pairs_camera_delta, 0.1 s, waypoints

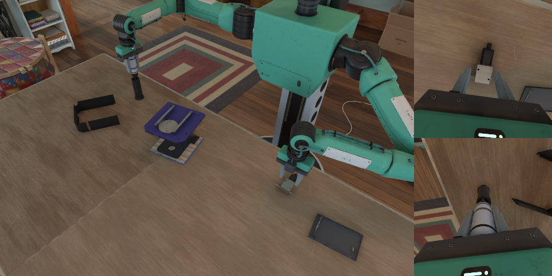R -343 -327 1352, 0 70 72, -66 54 -52, 36. L 293 141 1028, 2 71 70, 79 42 -44, 50. Base. Camera 883, -2 -71 -70

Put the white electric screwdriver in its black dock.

R: position x=+0 y=+8 z=+7 rotation rx=-0.1 ry=+0.2 rz=+0.2 grip=-10 | L: position x=+0 y=+0 z=+0 rotation rx=+0.0 ry=-0.1 rz=+0.1 | base forward=+0 left=+0 turn_left=+0.0
